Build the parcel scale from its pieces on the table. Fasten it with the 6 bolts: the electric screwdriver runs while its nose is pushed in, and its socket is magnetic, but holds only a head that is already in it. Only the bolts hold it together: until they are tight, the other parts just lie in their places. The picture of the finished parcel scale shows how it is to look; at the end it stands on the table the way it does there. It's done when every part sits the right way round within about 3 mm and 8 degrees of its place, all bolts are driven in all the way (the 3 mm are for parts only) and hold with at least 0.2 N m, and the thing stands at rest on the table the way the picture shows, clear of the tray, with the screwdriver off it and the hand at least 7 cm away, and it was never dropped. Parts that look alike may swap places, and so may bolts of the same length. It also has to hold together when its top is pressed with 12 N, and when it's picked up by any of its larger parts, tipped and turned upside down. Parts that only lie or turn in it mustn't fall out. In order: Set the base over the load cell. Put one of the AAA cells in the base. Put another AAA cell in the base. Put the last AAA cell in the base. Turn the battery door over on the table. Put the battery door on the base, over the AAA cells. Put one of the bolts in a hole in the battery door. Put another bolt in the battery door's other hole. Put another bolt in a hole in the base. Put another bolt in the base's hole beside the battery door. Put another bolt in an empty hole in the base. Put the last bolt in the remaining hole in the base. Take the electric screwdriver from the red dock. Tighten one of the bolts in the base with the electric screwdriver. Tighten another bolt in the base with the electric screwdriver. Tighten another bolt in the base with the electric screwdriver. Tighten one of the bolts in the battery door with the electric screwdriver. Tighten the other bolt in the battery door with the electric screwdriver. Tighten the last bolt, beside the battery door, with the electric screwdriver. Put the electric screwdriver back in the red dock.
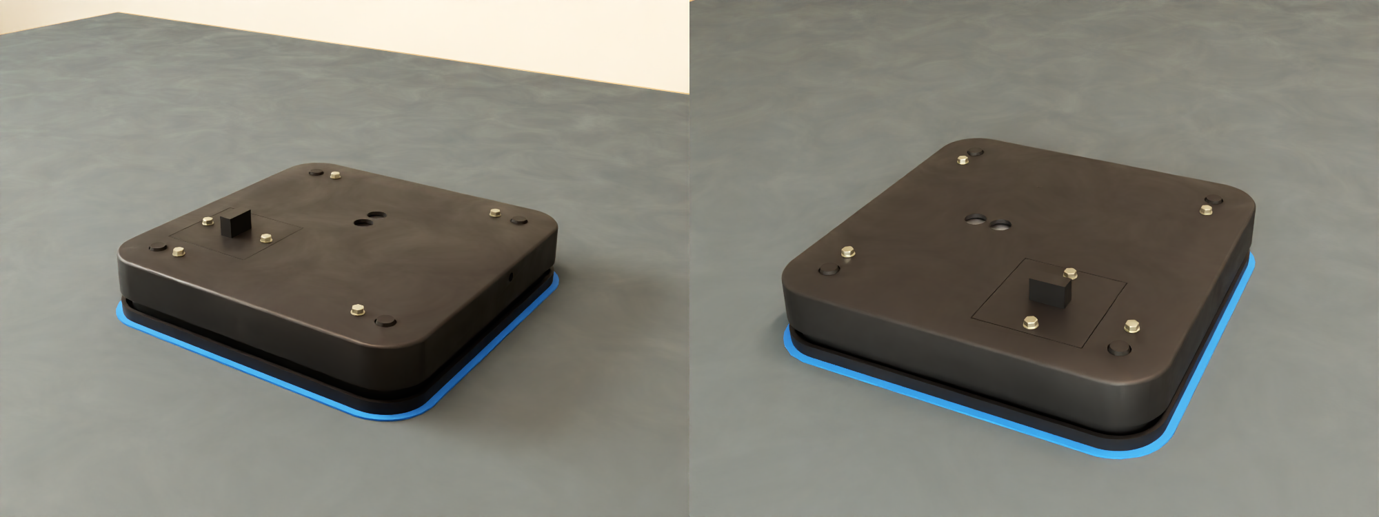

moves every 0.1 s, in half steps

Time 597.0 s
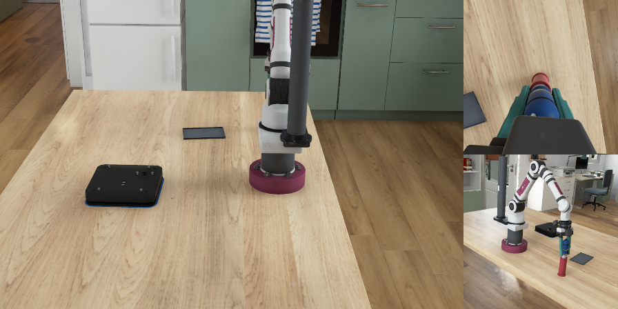C524 R545691813501599517594505466034

hold
hold
hold
hold
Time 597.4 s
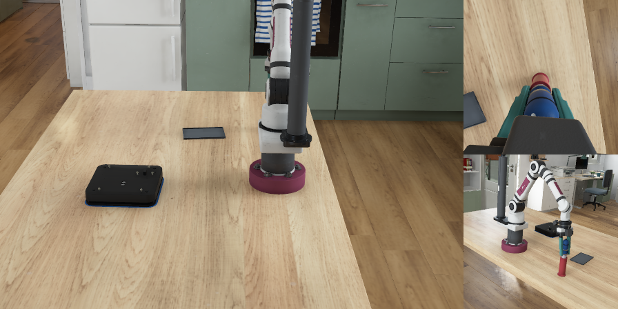C524 R545691813501599517594505466034

hold
hold
hold
hold
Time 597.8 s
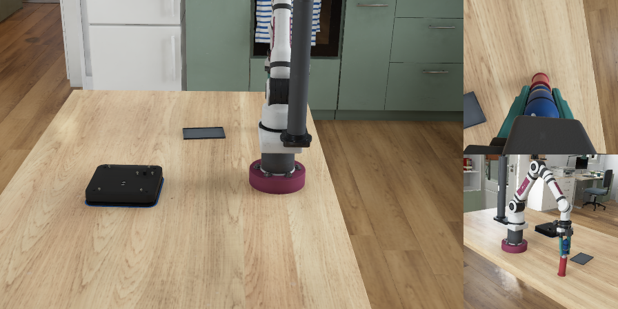C524 R545691813501599517594505466034

hold
hold
hold
hold
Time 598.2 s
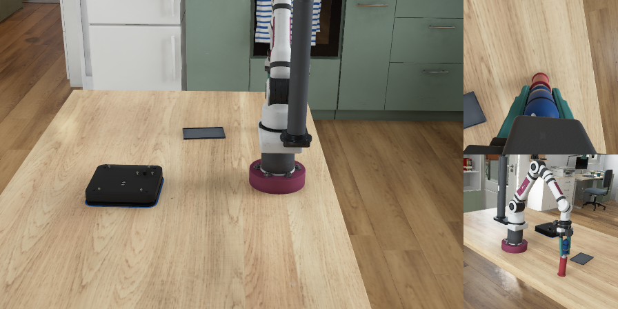C524 R545691813501599517594505466034

hold
hold
hold
hold
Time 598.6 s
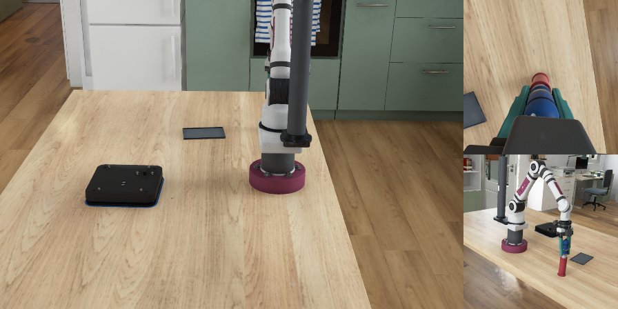C524 R545691813501599517594505466034

hold
hold
hold
hold
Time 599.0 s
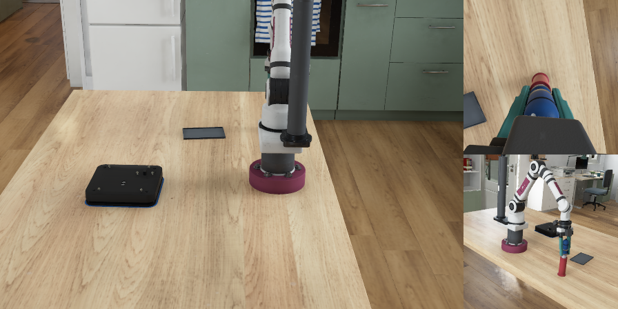C524 R545691813501599517594505466034

hold
hold
hold
hold
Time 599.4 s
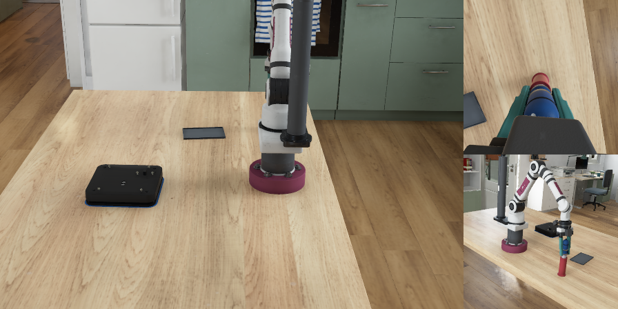C524 R545691813501599517594505466034

hold
hold
hold
hold
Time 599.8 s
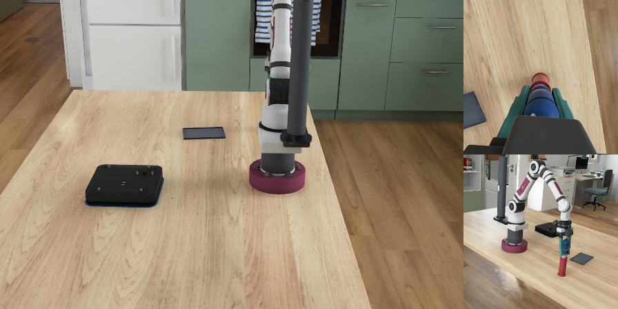C524 R545691813501599517594505466034

hold
hold
hold
hold
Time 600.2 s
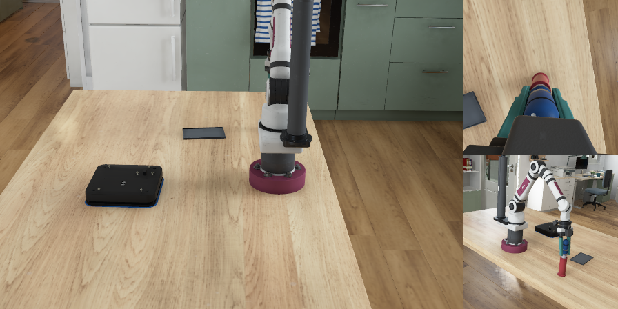C524 R545691813501599517594505466034

hold
hold
hold
hold
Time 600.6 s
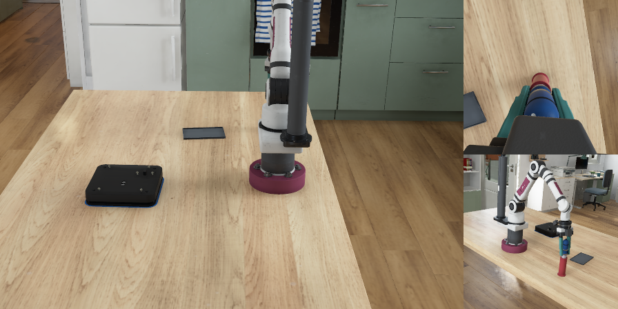C524 R545691813501599517594505466034

hold
hold
hold
hold
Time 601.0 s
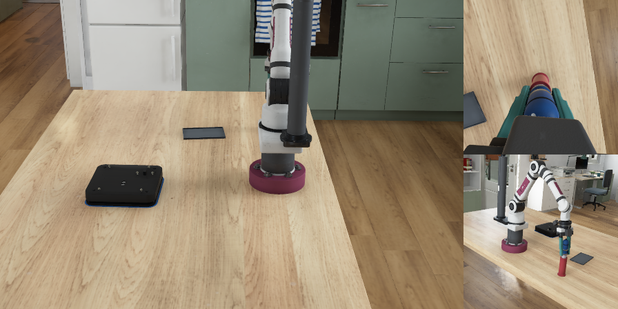C524 R545691813501599517594505466034

hold
hold
hold
hold
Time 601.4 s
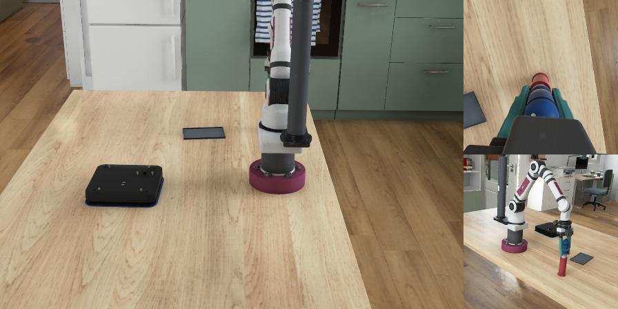C524 R545691813501599517594505466034

hold
hold
hold
hold
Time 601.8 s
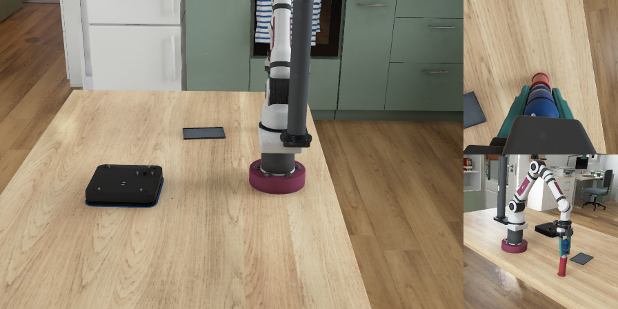C524 R545691813501599517594505466034

hold
hold
hold
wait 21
R502498498
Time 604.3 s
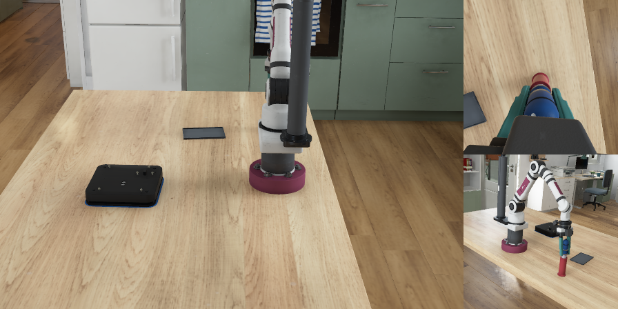C524 R545691813501599517594505466034

R502494498
R502484498
R500474500
R500460500
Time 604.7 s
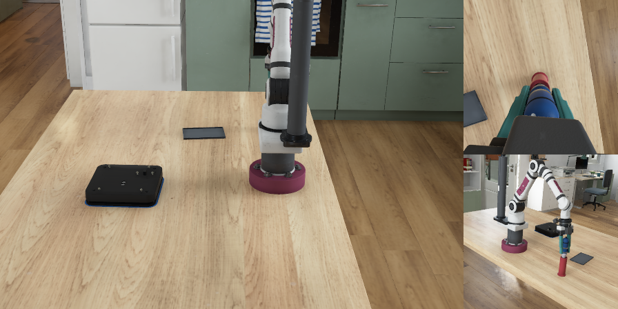C524 R545688813502598517594504466034

R500448502
R500436502
R500428502
R500422502
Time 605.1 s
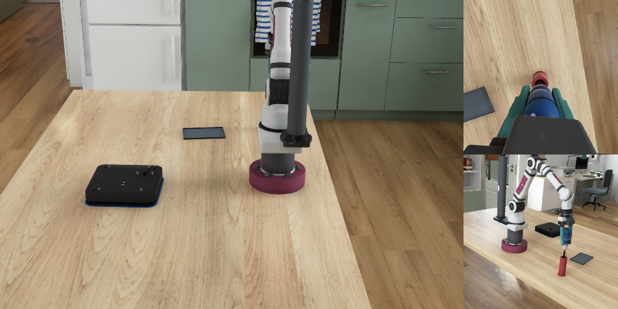C524 R545675813502598517594504466034

R500420500
R495424497
R485432495
R466450489
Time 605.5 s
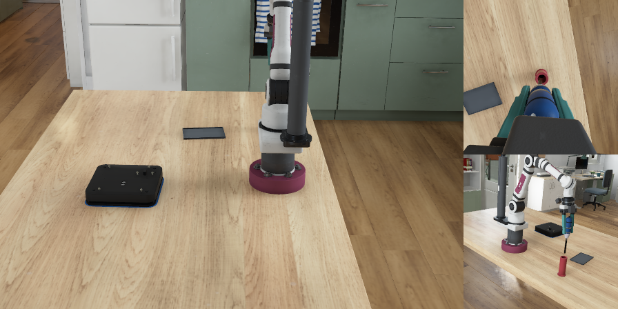C524 R543660812502598517594504466034

R445470481
R426488473
R413504466
R406512459
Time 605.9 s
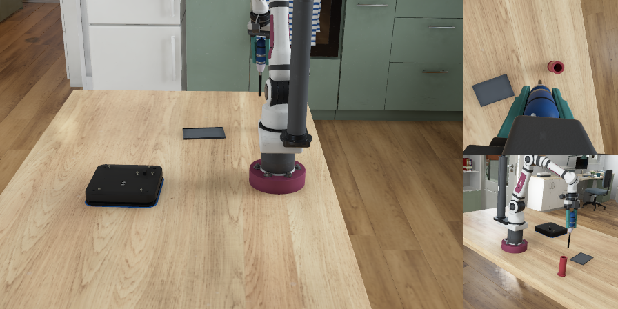C524 R528658806503598517594503466034

R406512452
R406510448
R407512444
R410512441
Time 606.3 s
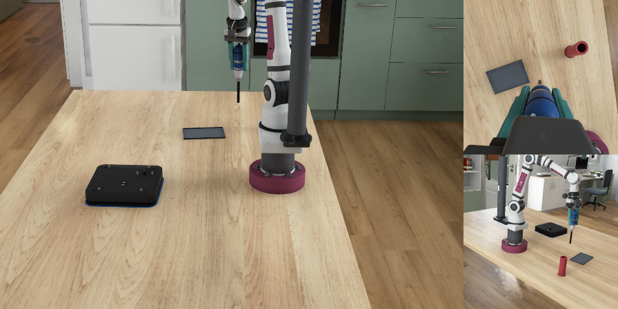C524 R509661795503598518594503466034

R412512439
R415512434498502502500
R418512430
R423512427
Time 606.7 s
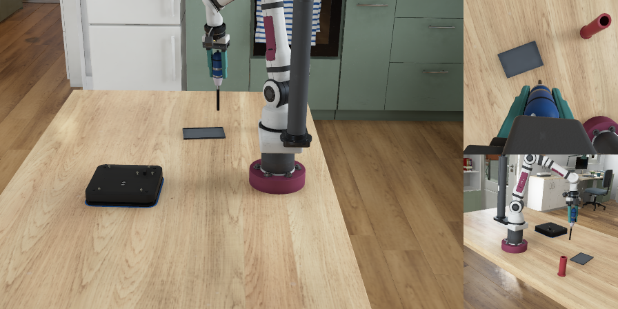C524 R492664782503598517594503465034

R423512425
R428512422
R431512419
R433512417
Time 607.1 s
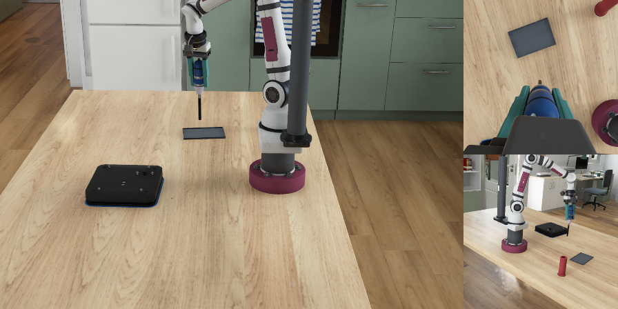C524 R477666766504598517594503465034

R434512415
R434512413
R438510412
R443510409
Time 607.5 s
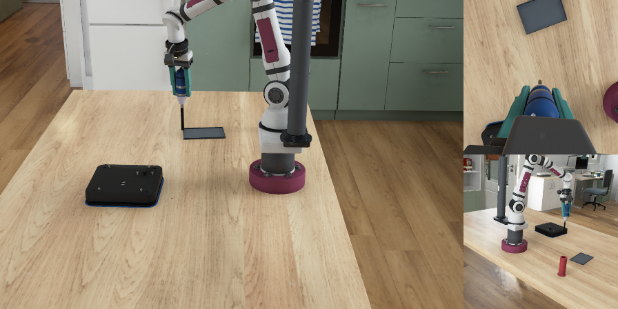C524 R465668748504598517594503465034

R445512407
R450512406498502502500
R454512403
R459512402
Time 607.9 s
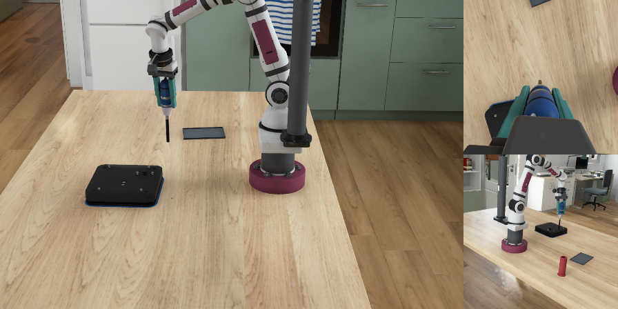C524 R455671728504598517593503464034

R461512398
R464514397
R468514396
R472514396
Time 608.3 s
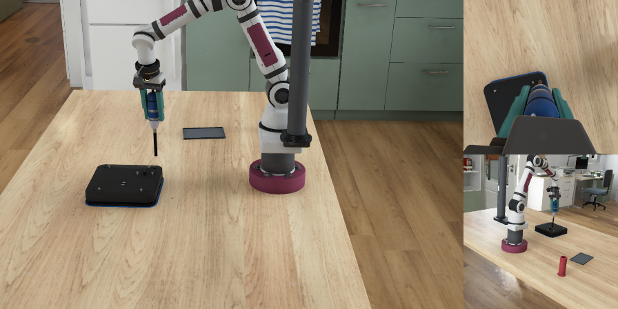C524 R448674708504598517593503464034

R476514395
R480514396
R485514395498502502500
R488514400
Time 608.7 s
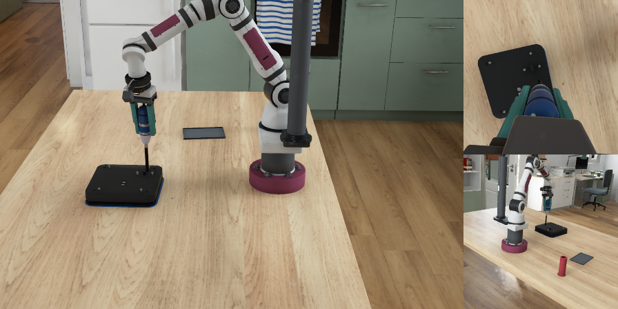C524 R444677686504598517593503463034

R492512409
R496508428
R500504451
R502502472
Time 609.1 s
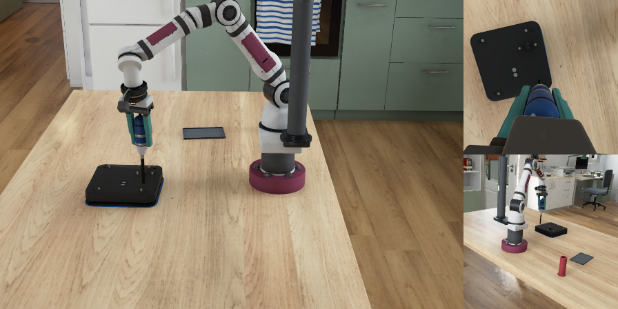C524 R444678673504599517593503463034

R500502488
hold
hold
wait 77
R498500500
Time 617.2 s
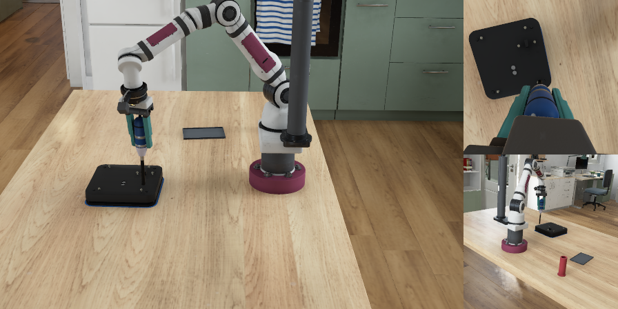C524 R444679673504599516593503463034

R496502497
R495504495
R493508494
R493510494
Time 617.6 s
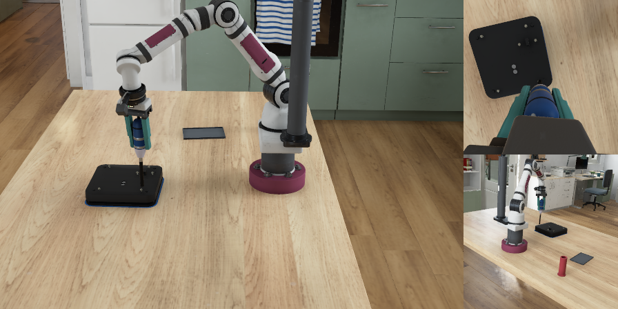C524 R443680672504599516593503463034

R495510497
R498508500
hold
R502502502
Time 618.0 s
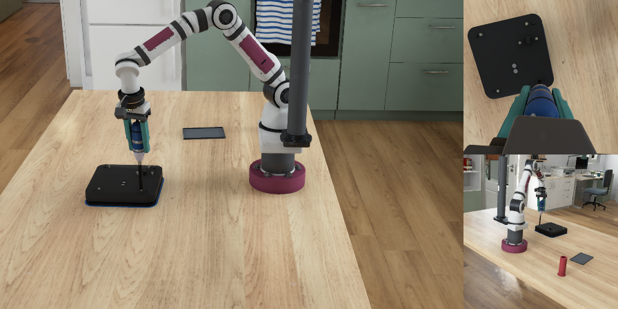C524 R442682672504599516593503463034

hold
hold
R500502500
R500504500
R500506500
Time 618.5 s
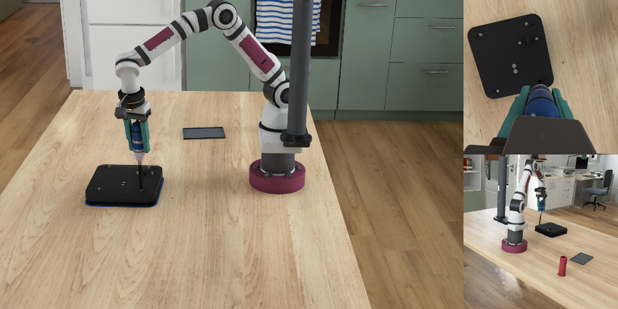C524 R442682672503599516593503463034

R500510500
R500510500
R500510500
R500510498
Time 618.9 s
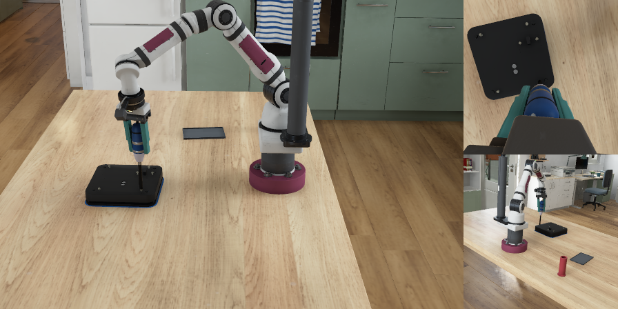C524 R442683672504598517593503463034

R500510498
R500510500
hold
hold
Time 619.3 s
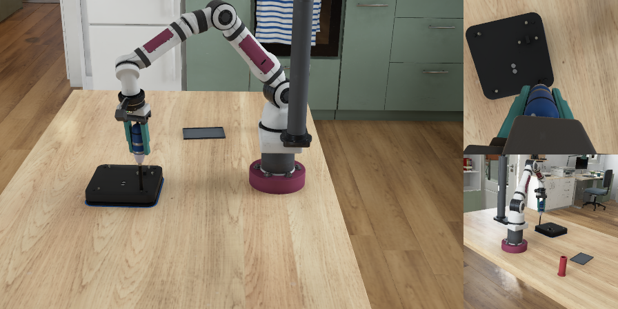C524 R442683672504599516593503463034

R500506500
hold
hold
R500508500
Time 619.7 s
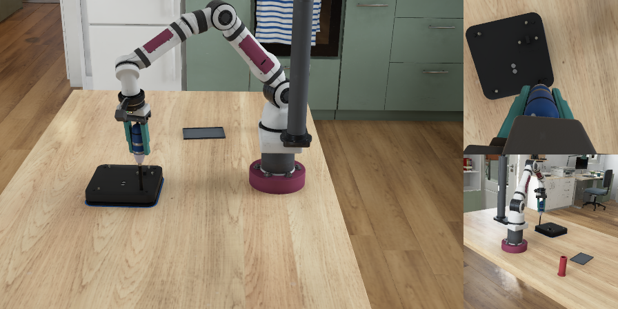C524 R442683671504599516593503463034

hold
hold
hold
hold
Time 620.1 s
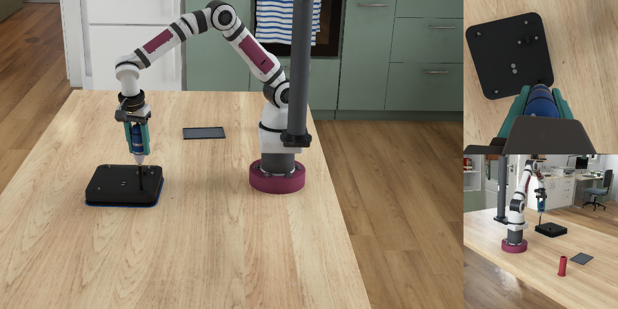C524 R442683671504599516593503463034

hold
hold
hold
hold
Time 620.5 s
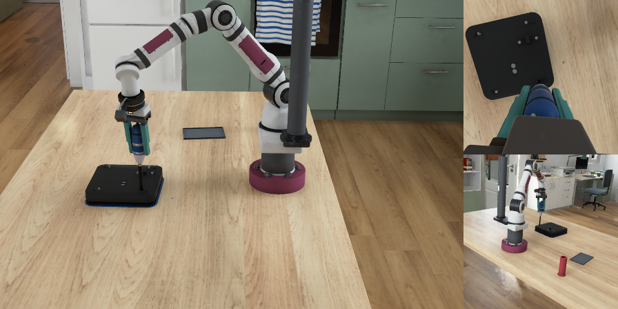C524 R442684671504599516593503463034

hold
hold
R500508500
hold
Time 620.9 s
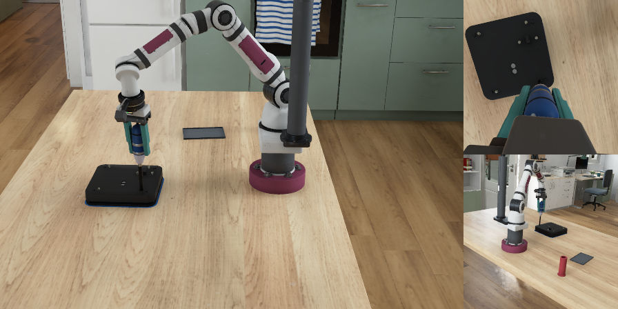C524 R442684671504599516593503463034

hold
hold
hold
hold
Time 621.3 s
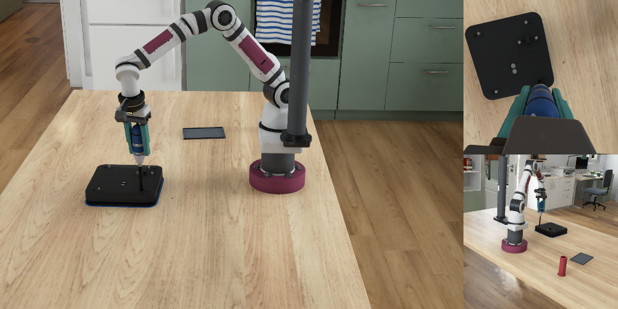C524 R442684671504599516593503463034

R500506502
hold
hold
R500506500
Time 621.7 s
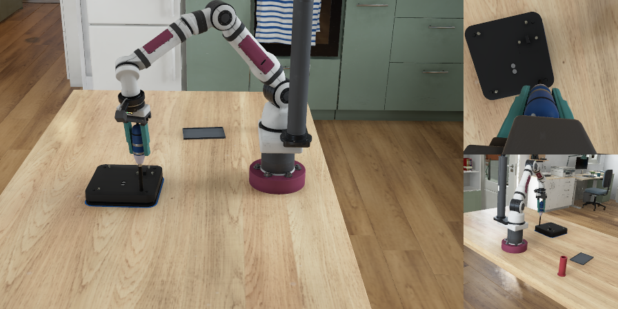C524 R442684672504599516593503463034

hold
hold
hold
hold
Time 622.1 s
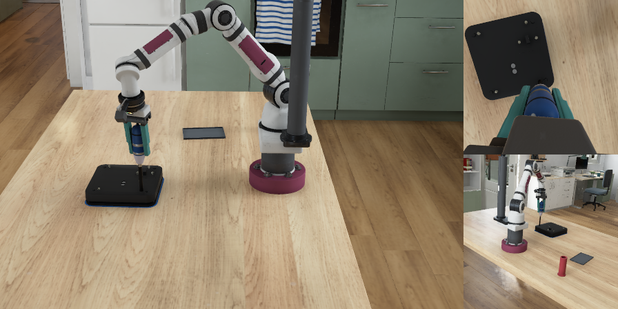C524 R442684671504599516593503463034

R500506500
hold
hold
hold
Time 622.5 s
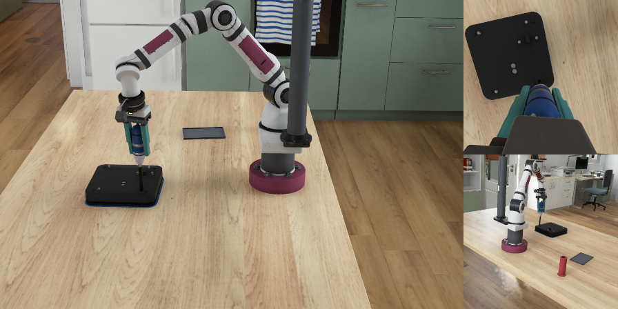C524 R442684671503599516593503463034

hold
hold
hold
hold
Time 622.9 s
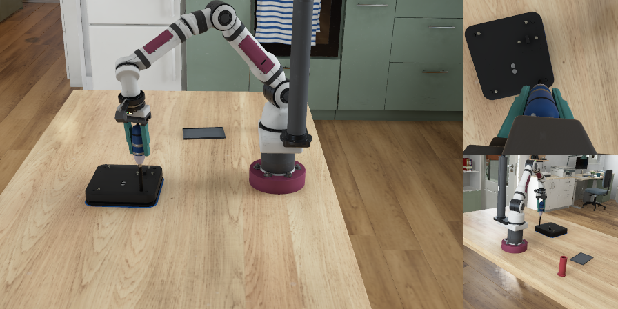C524 R442684671504599516593503463034

hold
hold
hold
hold
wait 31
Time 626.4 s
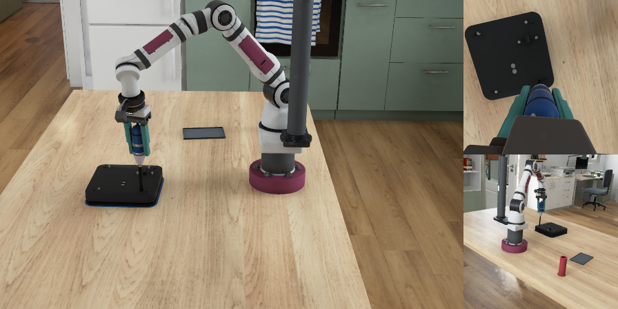C524 R442684671504599516593503463034

hold
hold
hold
hold
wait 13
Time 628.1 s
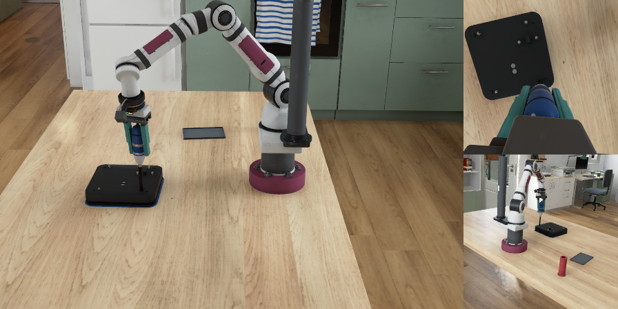C524 R442684671504599516593503463034

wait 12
R500504500
R500500502
R500496502
R500490502
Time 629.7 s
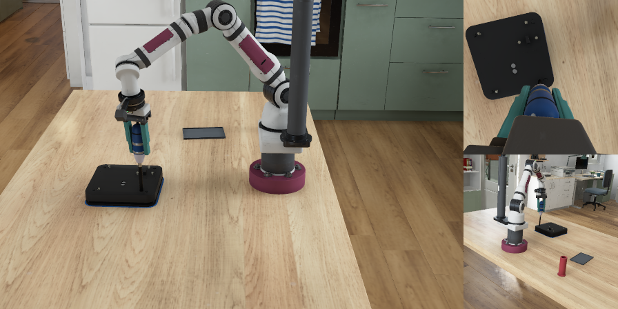C524 R442683672504599516593503463034

R500482500
R497472504
R494470509
R483474523500498500500
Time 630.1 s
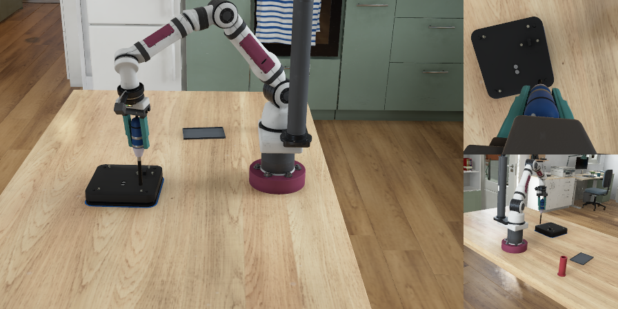C524 R441678673503599516593503463034

R472480539500496500500
R462490558500494500500
R451496570500492500500
R446500577500492502500
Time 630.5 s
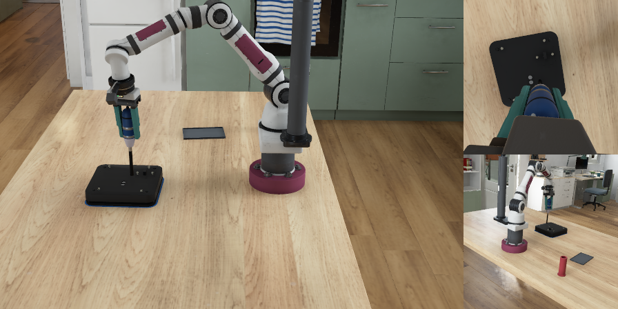C524 R433677685503599515595502468034

R443504580502492502500
R441504582502490502500
R443504582502490500500
R448504575500492502500
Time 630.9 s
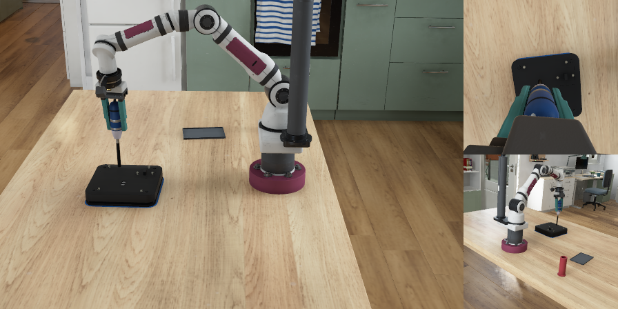C524 R421678702502599515596502474034

R452504566500494502500
R463502550502494502500
R475500534
R486500518
